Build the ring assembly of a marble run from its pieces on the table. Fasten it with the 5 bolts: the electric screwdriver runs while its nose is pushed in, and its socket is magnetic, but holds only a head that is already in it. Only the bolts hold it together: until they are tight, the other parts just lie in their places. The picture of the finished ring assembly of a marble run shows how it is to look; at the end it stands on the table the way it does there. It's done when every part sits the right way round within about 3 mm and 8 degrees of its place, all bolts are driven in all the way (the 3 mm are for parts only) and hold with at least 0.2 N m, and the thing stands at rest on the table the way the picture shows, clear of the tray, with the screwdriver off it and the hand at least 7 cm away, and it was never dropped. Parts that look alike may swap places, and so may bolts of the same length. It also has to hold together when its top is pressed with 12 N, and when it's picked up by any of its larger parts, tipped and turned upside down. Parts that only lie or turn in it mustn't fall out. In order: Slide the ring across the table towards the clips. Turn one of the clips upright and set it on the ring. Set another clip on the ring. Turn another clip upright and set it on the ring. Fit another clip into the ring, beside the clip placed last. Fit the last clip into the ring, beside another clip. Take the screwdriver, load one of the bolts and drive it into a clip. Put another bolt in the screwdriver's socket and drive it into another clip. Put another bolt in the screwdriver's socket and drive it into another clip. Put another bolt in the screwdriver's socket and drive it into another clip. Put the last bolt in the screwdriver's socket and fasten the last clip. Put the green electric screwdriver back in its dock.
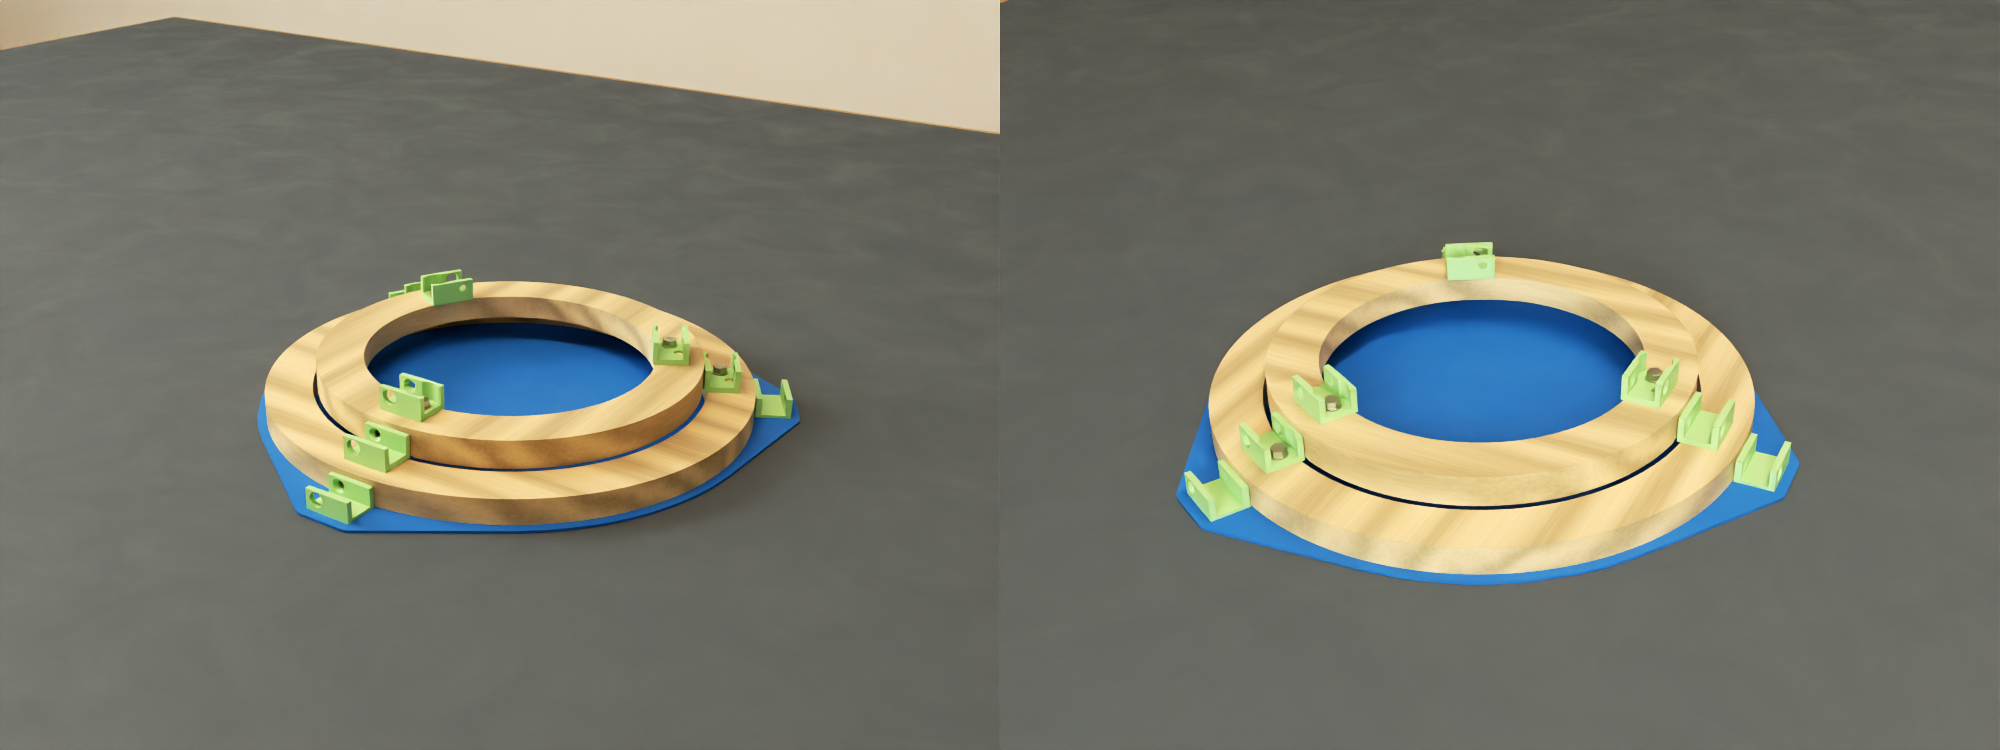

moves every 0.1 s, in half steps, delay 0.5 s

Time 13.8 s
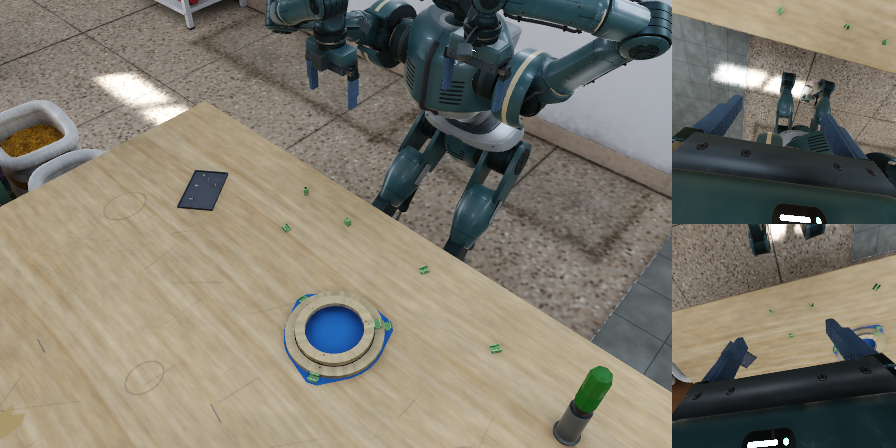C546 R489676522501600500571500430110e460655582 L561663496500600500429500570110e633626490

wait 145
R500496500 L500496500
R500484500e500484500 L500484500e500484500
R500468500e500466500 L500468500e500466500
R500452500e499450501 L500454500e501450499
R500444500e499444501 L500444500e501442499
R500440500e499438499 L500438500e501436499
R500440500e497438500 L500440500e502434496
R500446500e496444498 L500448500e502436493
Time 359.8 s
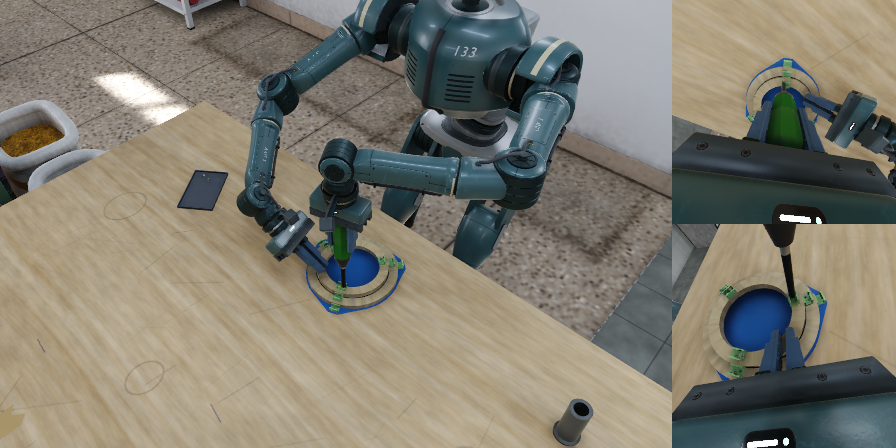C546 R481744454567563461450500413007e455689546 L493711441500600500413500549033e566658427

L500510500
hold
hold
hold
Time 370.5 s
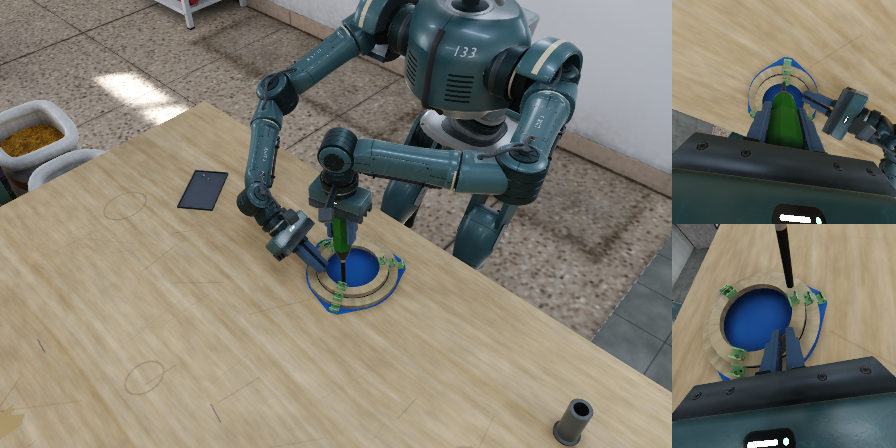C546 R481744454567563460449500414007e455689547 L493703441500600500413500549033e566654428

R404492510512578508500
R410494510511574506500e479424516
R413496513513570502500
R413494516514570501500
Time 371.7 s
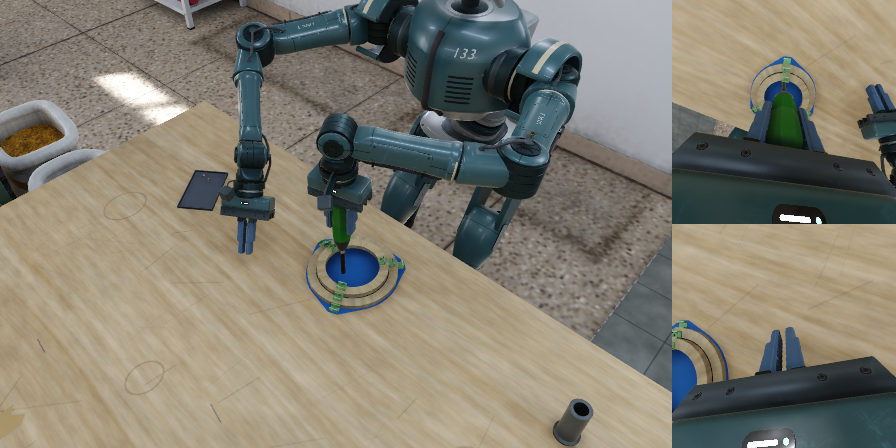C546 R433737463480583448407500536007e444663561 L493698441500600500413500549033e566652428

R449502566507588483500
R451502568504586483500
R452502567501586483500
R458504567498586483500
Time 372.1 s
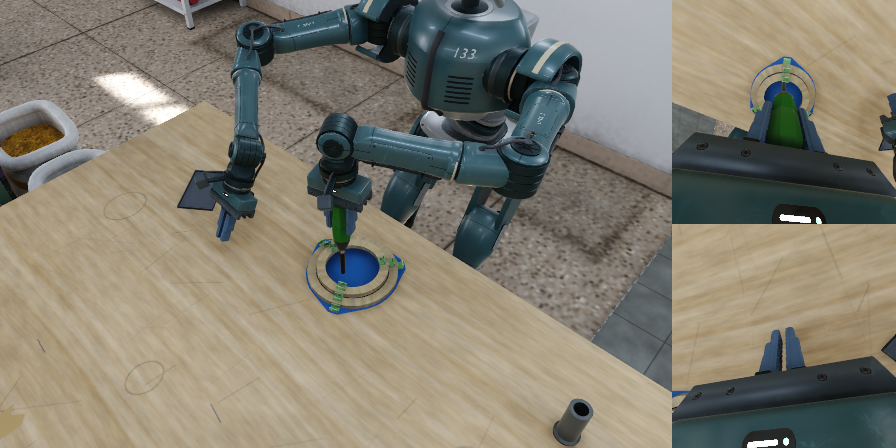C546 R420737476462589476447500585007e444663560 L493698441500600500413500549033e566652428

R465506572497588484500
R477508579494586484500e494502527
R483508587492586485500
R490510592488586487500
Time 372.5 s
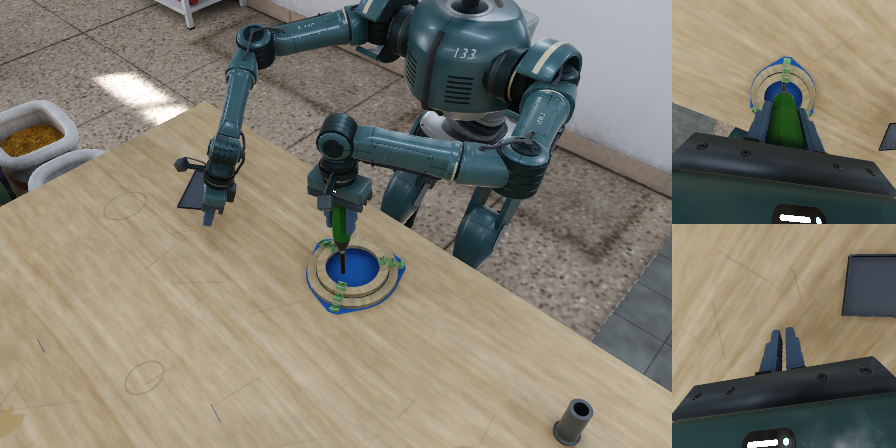C546 R410737489467594502507501600007e444664559 L493698441500600500413500549033e566652428

R496514592487586488500
R496512592485586492500
R496510589485584495500
R495512585485580495500
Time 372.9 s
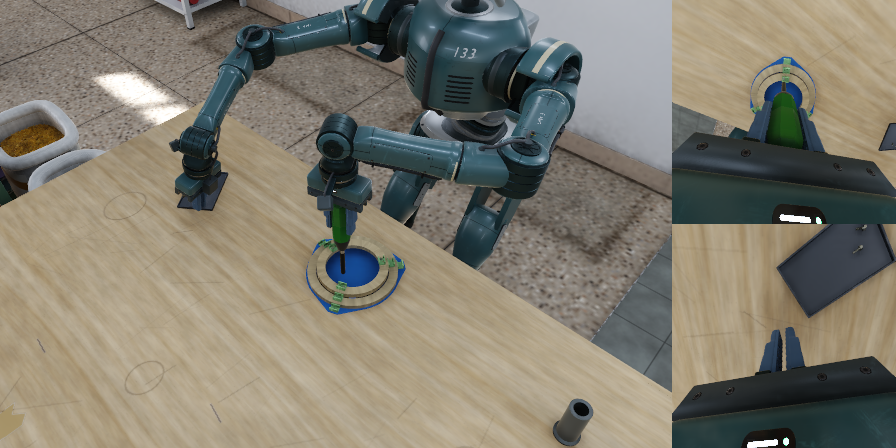C546 R404738506484598514565500576007e443665564 L493698441500600500413500549033e566652428

R494516572485570498500
R494518553489552499500
R497518532494532500500
R498516513497514500500
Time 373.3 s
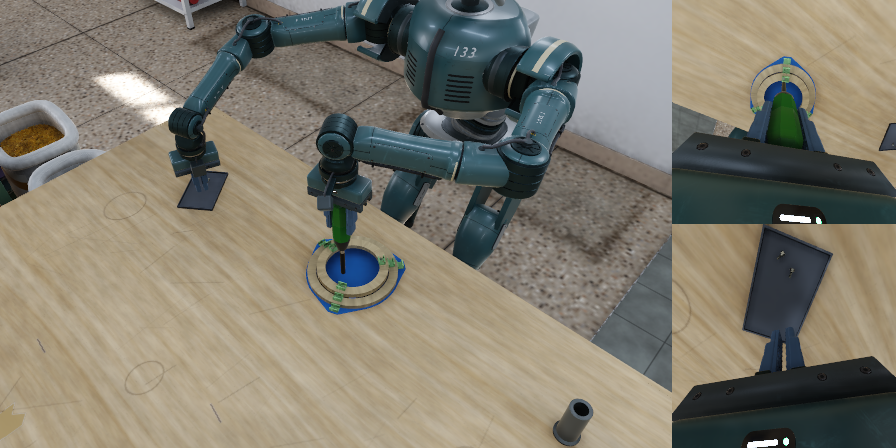C546 R402741525498600509597500524007e442667582 L493698441500600500413500549033e566652428

R498512504500504500500
hold
hold
hold
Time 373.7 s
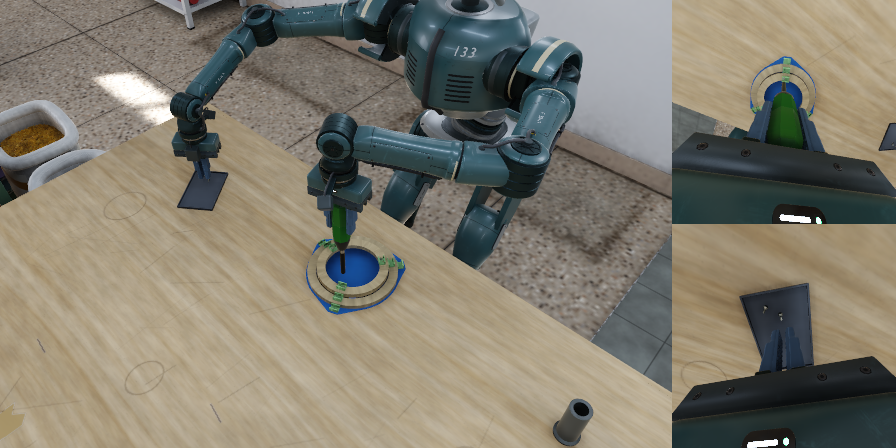C546 R401744536501600500599499485007e444667594 L493698441500600500413500549033e566652428

hold
hold
hold
hold
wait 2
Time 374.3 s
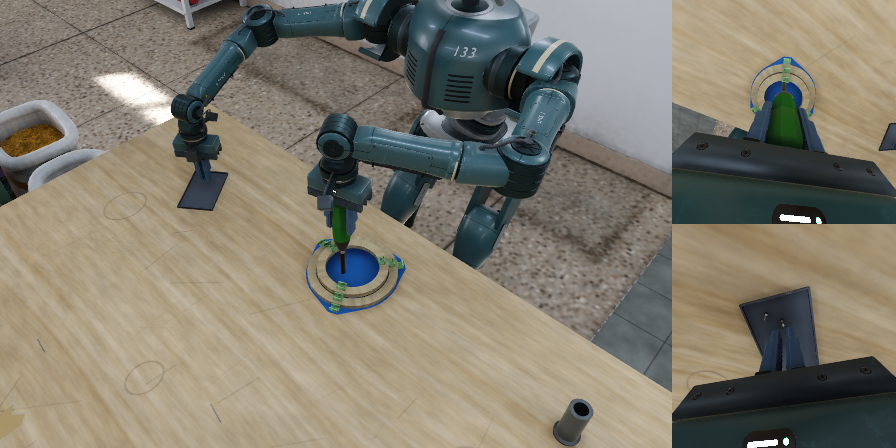C546 R401746537501600500599499483007e444668594 L493698441500600500413500549033e566652428

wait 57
R501502501
R501506501
R500510503
R499512501500502500500
R500512500
R500512500
R500512500
R500510500
R500510500
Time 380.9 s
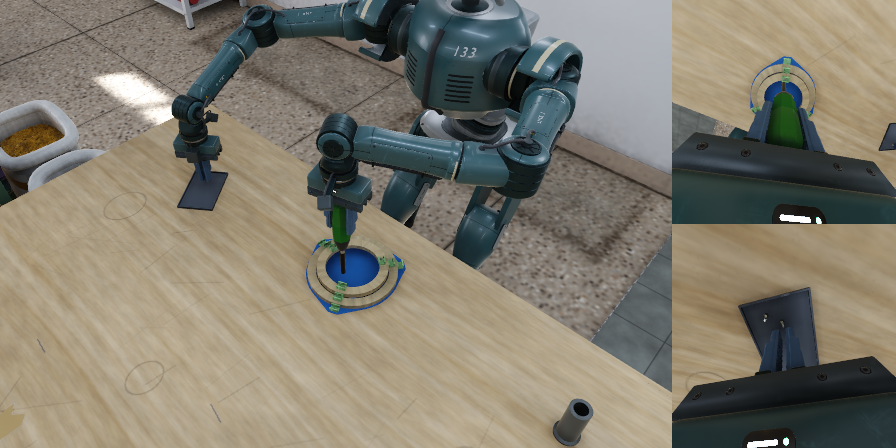C546 R401747537501600500599499483007e444669594 L493698441500600500413500549033e566652428

R500508500
R500506500
R500504500
R500506500
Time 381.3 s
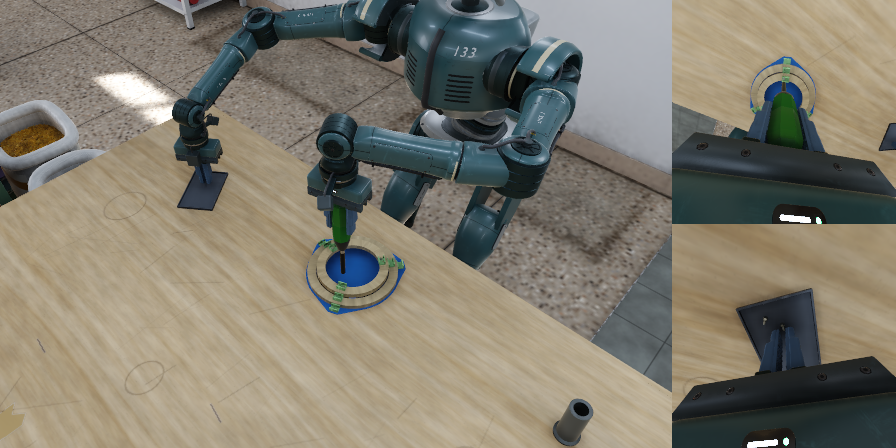C546 R401750537501600500598499482007e444670594 L493698441500600500413500549033e566652428

R500508500
R500500500
hold
hold
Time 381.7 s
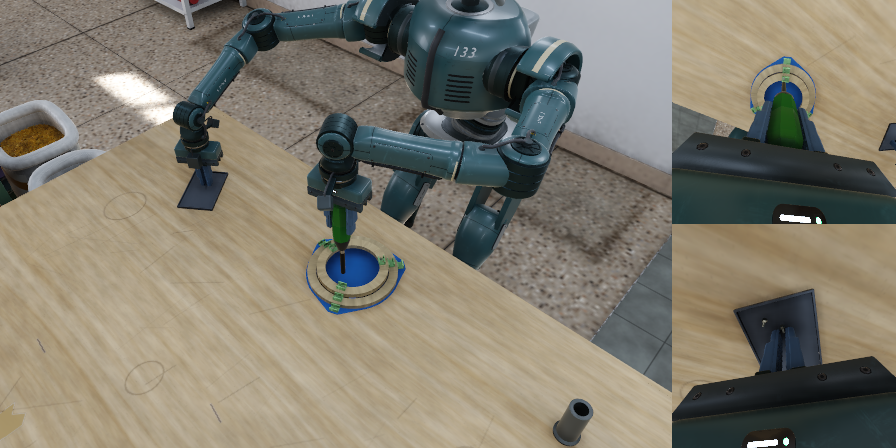C546 R401751537501600500598500482007e444670593 L493698441500600500413500549033e566652428

hold
hold
hold
R501500501500500500493
hold
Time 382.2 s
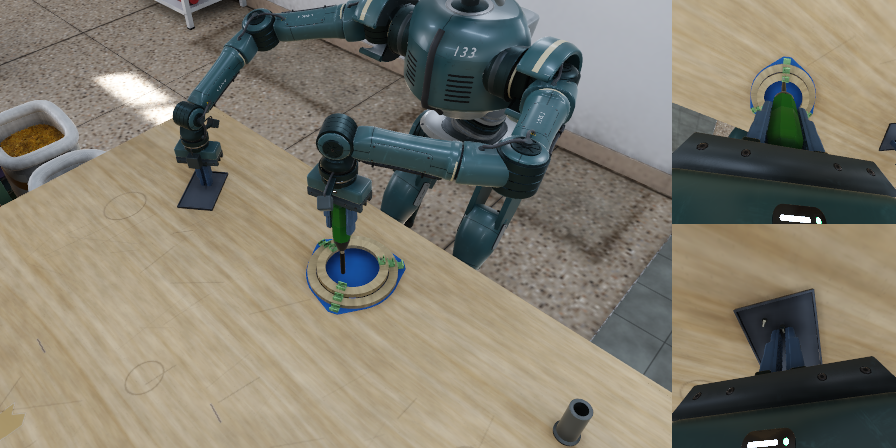C546 R401751537501600500598499482007e444670593 L493698441500600500413500549033e566652428

hold
hold
hold
hold
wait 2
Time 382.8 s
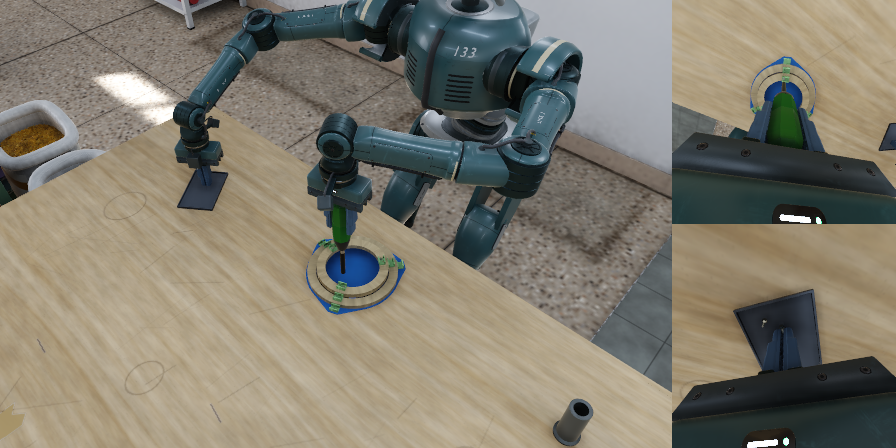C546 R401751537501600500598499482002e444670593 L493698441500600500413500549033e566652428

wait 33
R500496500 L498496504
R501492499500498500500 L497496508
R503484497500488500500 L496496511
R507478493503474500500 L496498511
R513478491503452500500 L495498512
R521484487504432502500 L492496515
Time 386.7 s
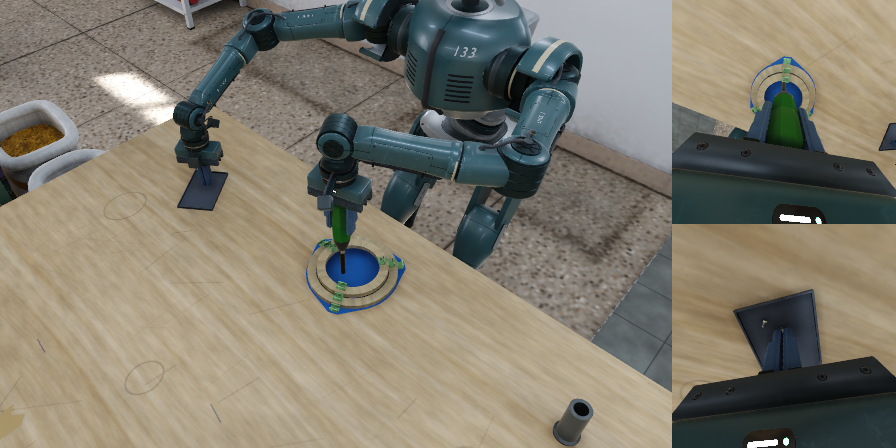C546 R401751537501600501598499482002e444670593 L492698441500600500413500549033e566652428

R525490486506420500500 L490496522
R525490483507412502500 L488494529
R525490480505408503500 L488496532
R524492482504410504500 L487494530
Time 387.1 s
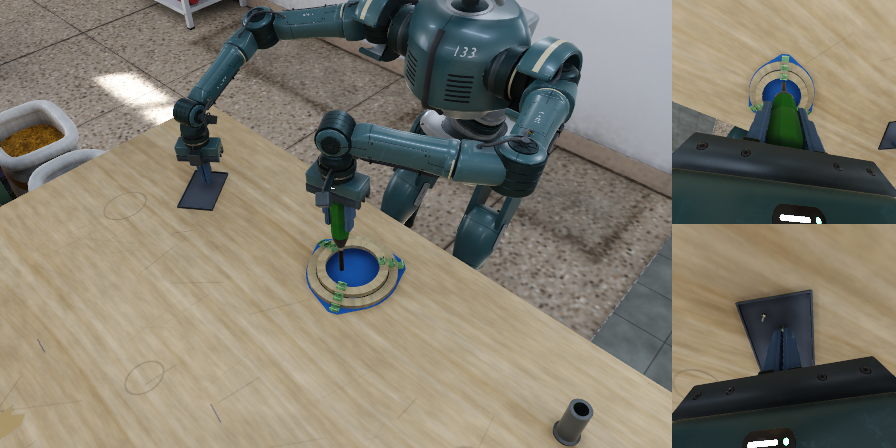C546 R403747536500600502600500501002e444669594 L492698443500600500413500549033e564652429

R525492480504410504500 L485494535
R525492480504408504500e500488503 L484494536
R525492480502408506500 L485496537
R525492480501408504500 L485496537
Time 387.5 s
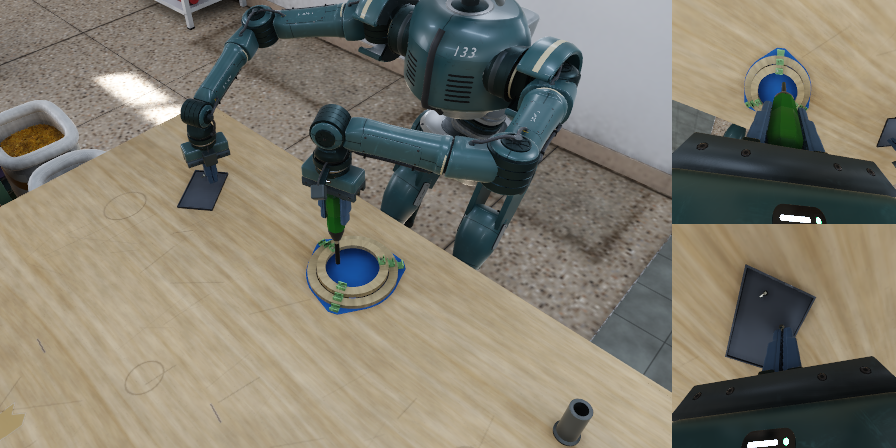C546 R408745532496600505581500559002e444668594 L489697449500600500413500549033e561651430

R525492480500408506500 L484496539
R525492477500410506500 L484494539
R527492476498408507500 L484492539
R525492477497410505500 L484490539
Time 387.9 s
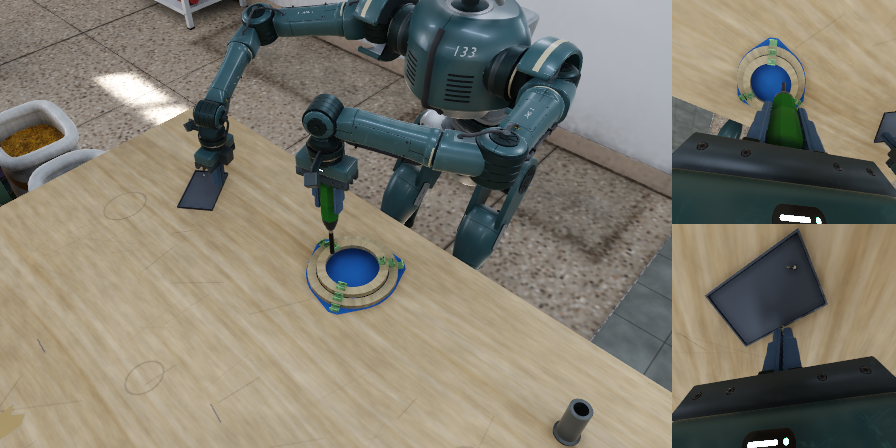C546 R413743528490599503527500596002e444666594 L486697456500600500413500549033e557650433

R527492479496408504500e502490511 L484490539
R530492479496408504500 L485490537
R531492478496408504500 L484490536
R533492476494408502500 L484490536
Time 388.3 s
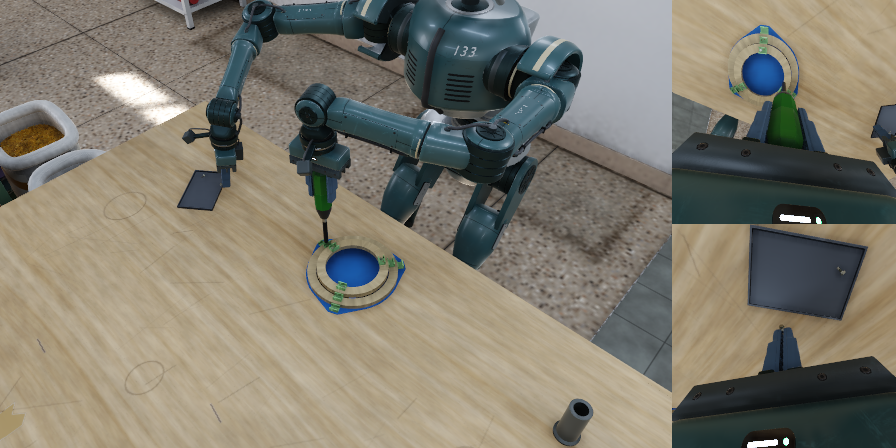C546 R419742524486599494462500593002e444666597 L483696464500600500413500549033e552650437

R533492476493408501500 L487490533
R532492479493408501500 L490490531
R532492479493410501500 L489490526
R535492479490410498500 L489490526
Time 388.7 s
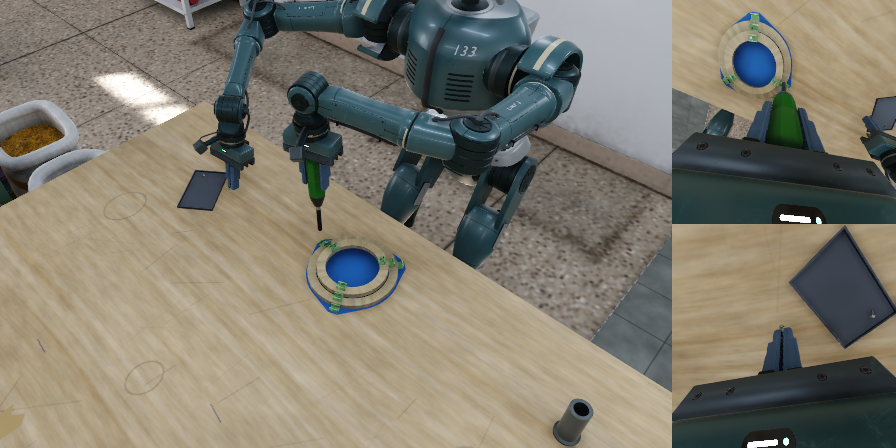C546 R425740520490598483413500550002e445664599 L479694472500600500413500549033e547649442

R546494473482418492500 L490492525
R559496461470428484500e499510490 L492494521
R580498445455442470500 L494498514
R595498435443454457500 L497504508
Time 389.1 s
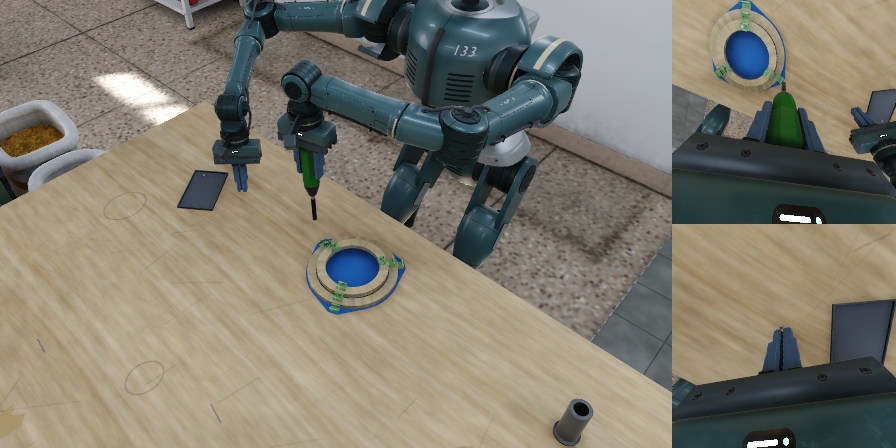C546 R431738515503597476401500486002e445665598 L476693478500600500413500549033e543648446

R605500431441462445500 L498506507
R605498431443466438500 L498502507
R600496435448468439500 L498502507
R588494443454472442500 L498502504
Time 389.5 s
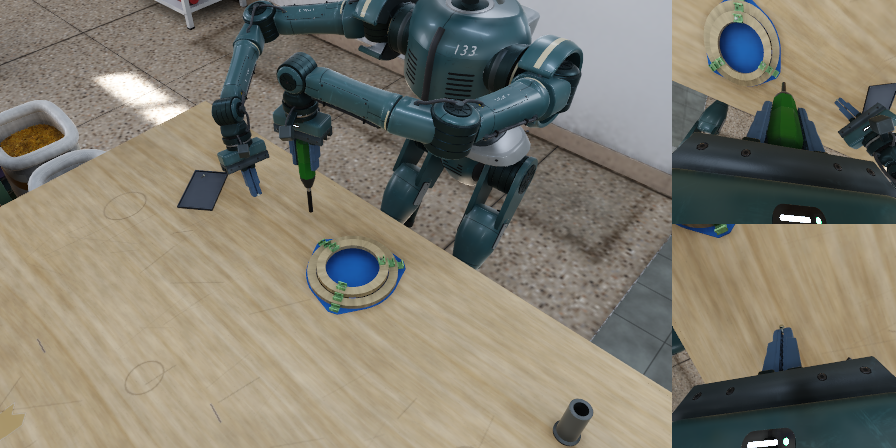C546 R443737507530589464422501438002e445668596 L474692483500600500413500549033e541647449

R566494460467480454500e519566440 L499502501
R544496474481486469500 L500502500
R519496488491494487500
L501500501
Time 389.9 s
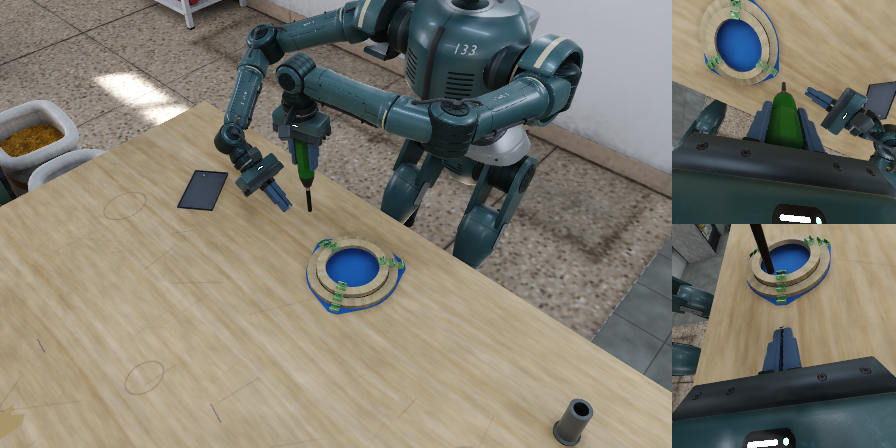C546 R465737493571549449441501419002e447684588 L474693484500600500413500549033e540647449

hold
hold
hold
hold
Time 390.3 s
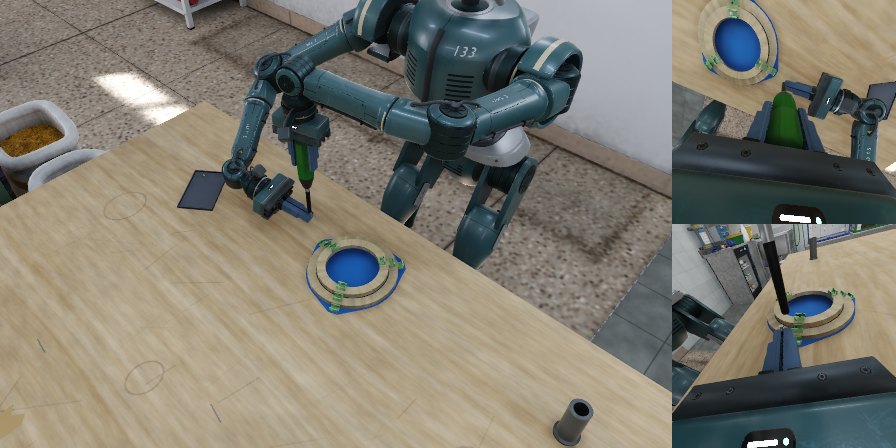C546 R475736486585521451450500413002e450694578 L474694484500600500413500549033e540648450

hold
hold
hold
hold
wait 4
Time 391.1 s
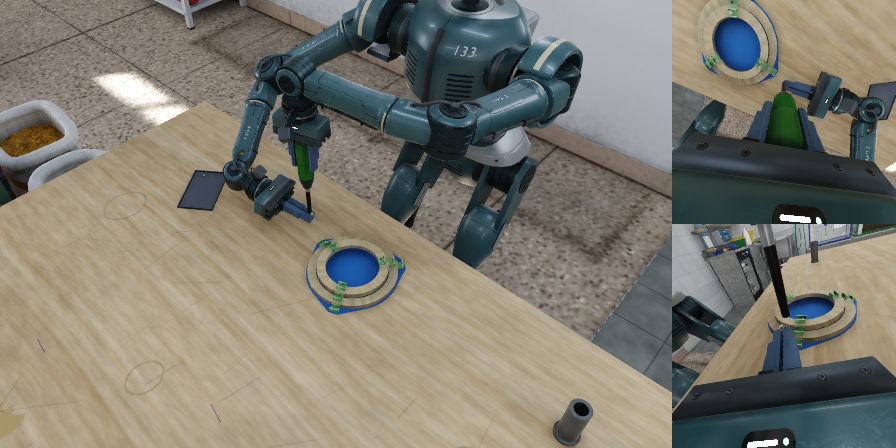C546 R475737486585521451450500414002e450694579 L474694484500600500413500549033e540648450

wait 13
L503502503
L502504506
L504506507
L504506507
L502506506
L503506503
L503506503
L501504501
L500502500
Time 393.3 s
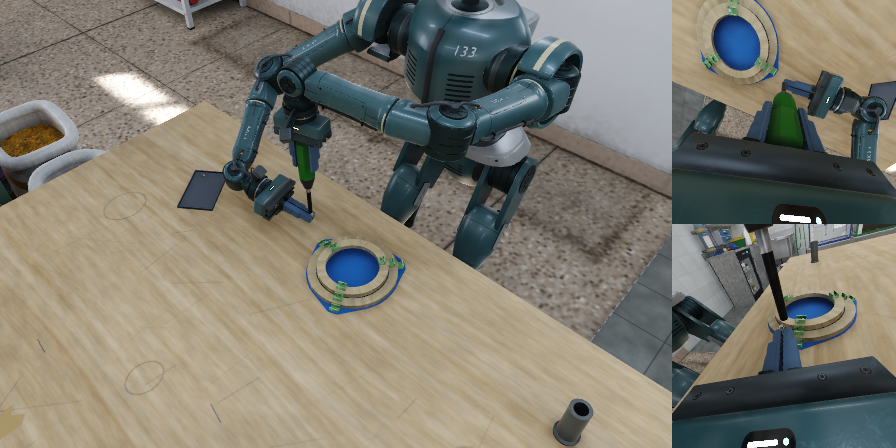C546 R475737486585521451450500413002e450694579 L475696486500600500413500549033e540649449

L500502500
L500504500
L500502500
L500504500
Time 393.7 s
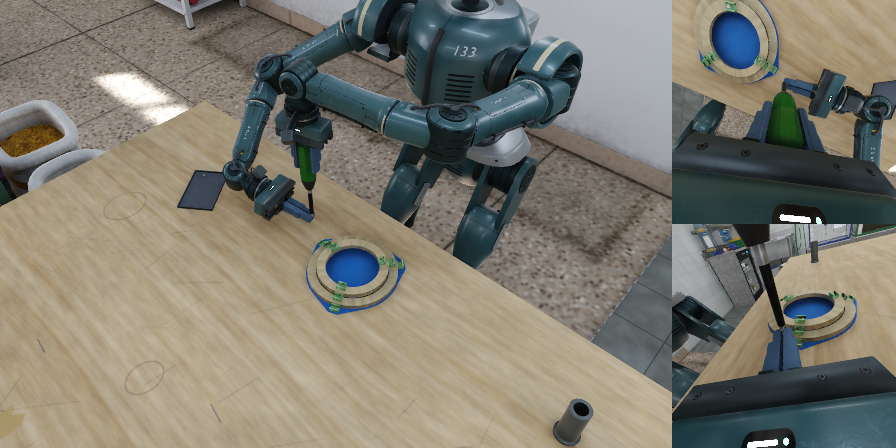C546 R475737486585521451450500414002e450694579 L475698486500600500413500549033e540650449

L500504500
R500498500 L500496500
hold
hold
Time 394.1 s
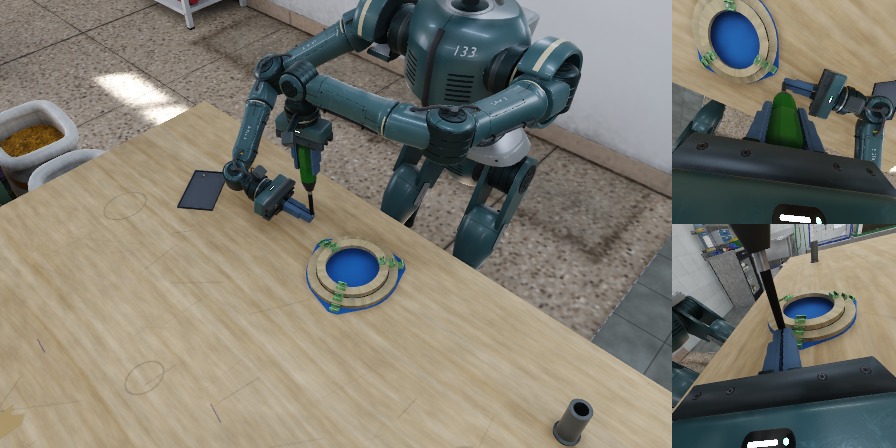C546 R475737486584521451450500414002e450694579 L475698486500600500413500549033e540650449

hold
hold
hold
hold
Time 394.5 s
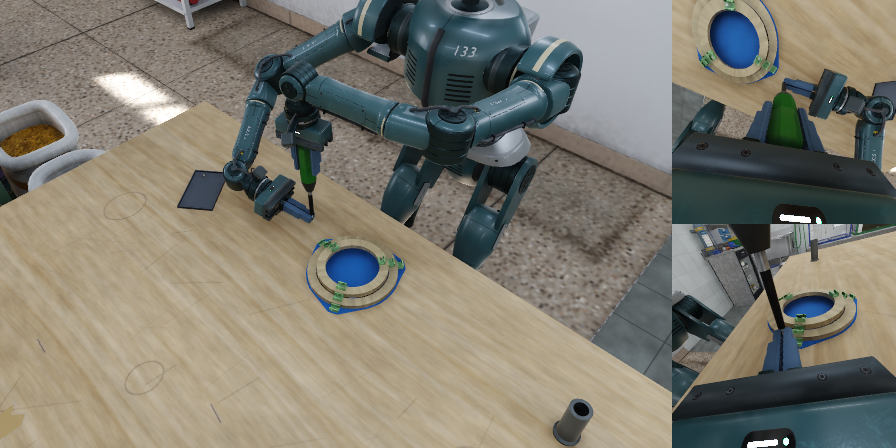C546 R475737486584521451450500414002e450694578 L475698486500600500413500549033e540650449

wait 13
L501498501499494501500
L503500500499480501500
L503500500500466500500
L500500500500456500500
L499500501500450500500
L499498499500448500500
L500498497500450500500
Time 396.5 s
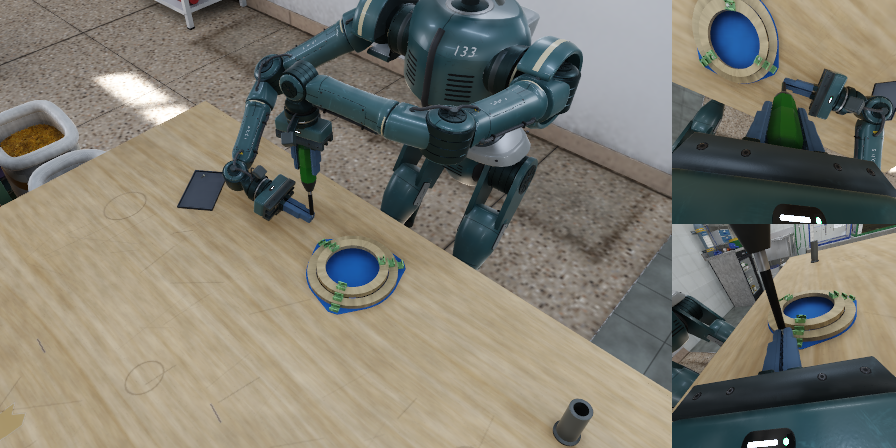C546 R475737487585521451450500413002e450694578 L475698487500600500412500547033e540650449

L502500496500452500500
L503500497499474501500
L503500500499514501500
L500500500499552501500
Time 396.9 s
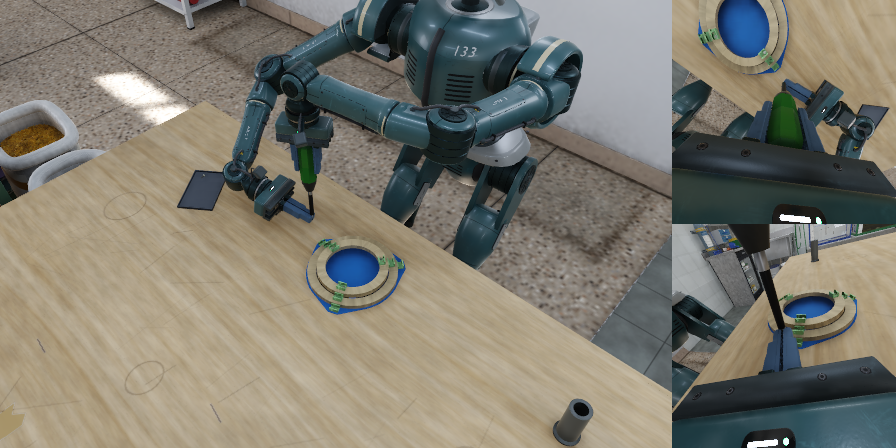C546 R475737487584521451450500413001e450694578 L475699487500600500401500516033e540650449

L497500500500580500500
L496500501500594500500
L497500503499600501500
L498500504499598501500
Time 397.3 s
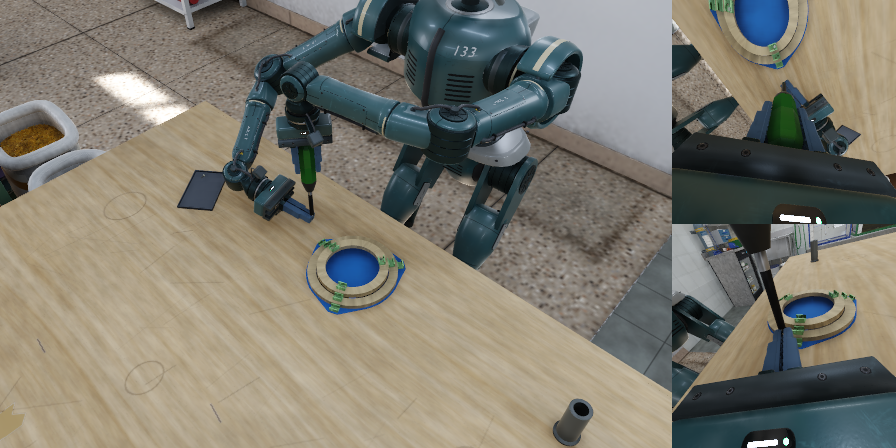C546 R475737486584522451450500414001e450694578 L475699486500600500400500492033e540650449

L499500501499592501500
L499500501500578500500
L499500501500552500500
L499498501500512500500
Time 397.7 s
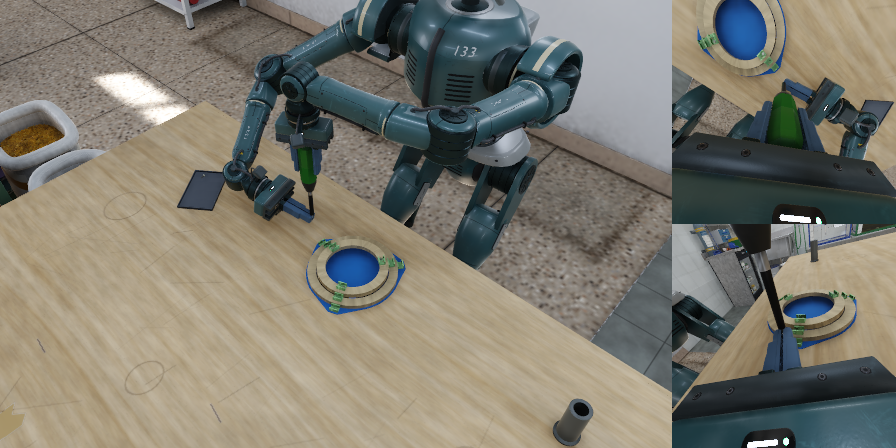C546 R475737486584522451450500414001e450694579 L475699486500600500412500548033e540651449

L500498500499462501500
L501496499500424503500
L503496497500408503500
L501496499500424500500
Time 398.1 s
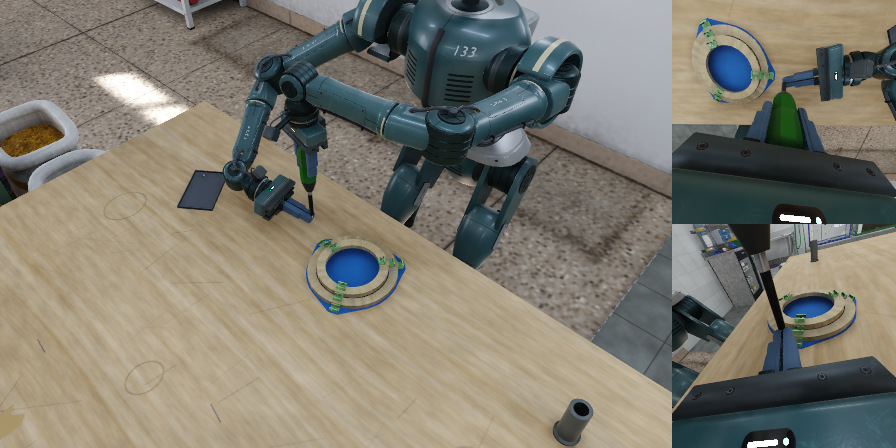C546 R475737487584522451450500414001e450694579 L475699486500600500455500589033e539651450

L500496500500458500500
hold
hold
hold
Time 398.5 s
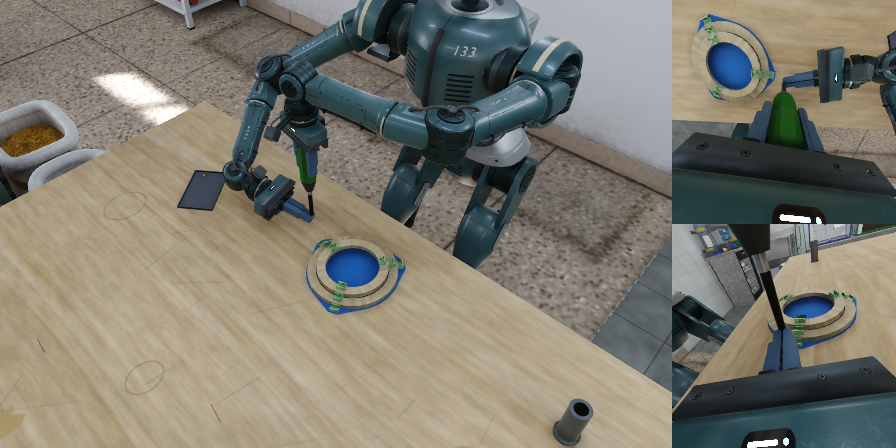C546 R475737486584521451450500414001e450694578 L475699486500600500429500571033e540651449

hold
R500502500501500501514
R500502500501500501510
R500500500500500500500
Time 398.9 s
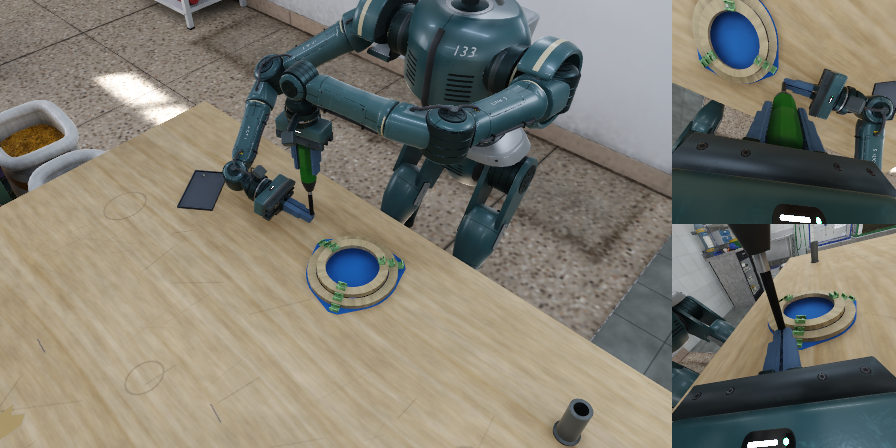C546 R475736486585521451450500413001e450694578 L475698486500600500413500549033e540650449

hold
hold
L501496499
L501492499
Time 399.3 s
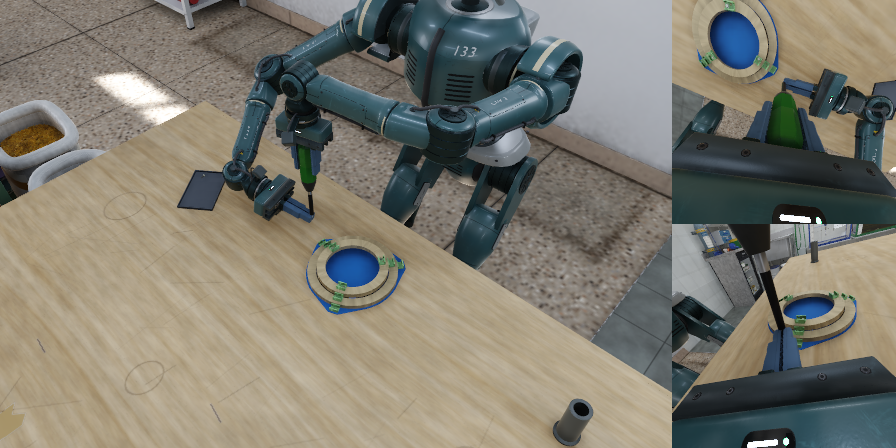C546 R475737486584522451450500413009e450694578 L475698486500600500413500550033e540650449

L500488500
L500484500
L500482500
L500480500
L500484500
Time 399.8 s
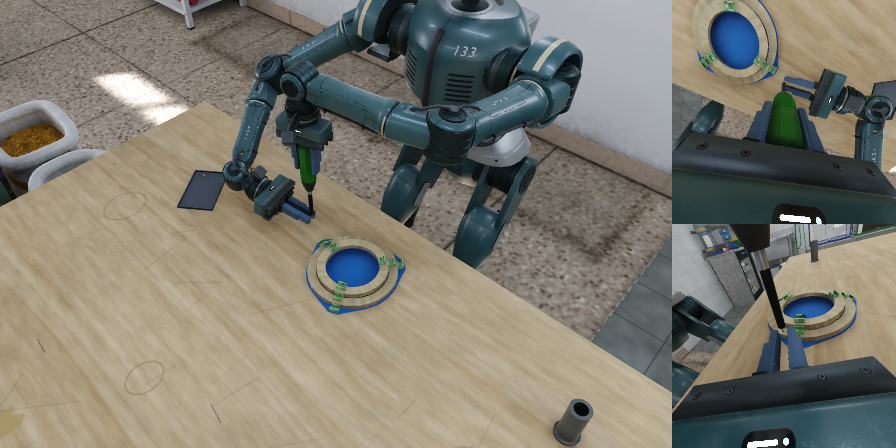C546 R475737486584522451450500414011e450694578 L475698486500600500413500550033e540650449

L501488501
hold
hold
L500498500
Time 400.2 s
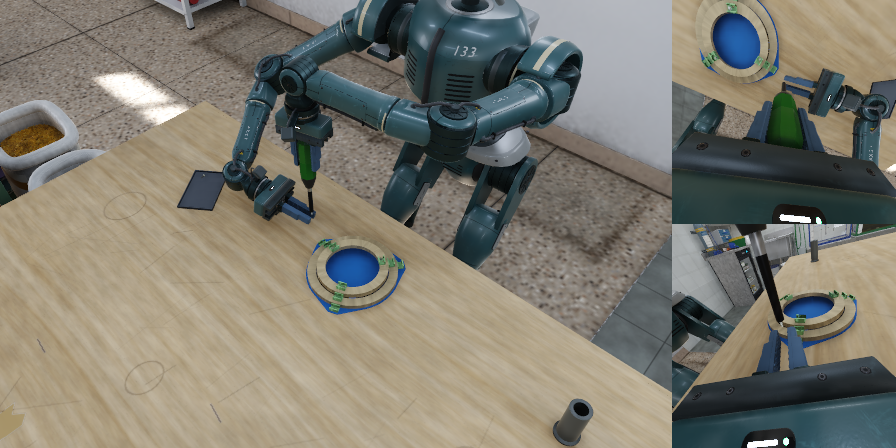C546 R475737486584522451450500414011e450694578 L475695486500600500413500550033e540648449

hold
hold
hold
hold
